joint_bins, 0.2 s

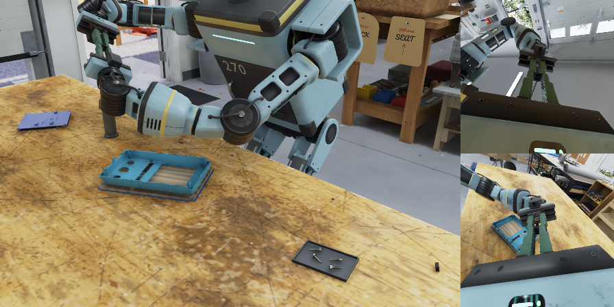R joints 112 80 -70 124 130 -37 114, 475 -210 324, 40 85 -34, 86 -21 47, 10. L joints 89 -3 -54 65 -31 60 67, 484 -190 315, -40 -85 35, 86 -21 47, 17. Torso joints 366. Base. Camera 1108 933 597, -63 -64 -44, -71 71 -1

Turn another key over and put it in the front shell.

128 128 128 128 128 128 128 16 128 128 128 128 128 128 128 1 128 128 128 128
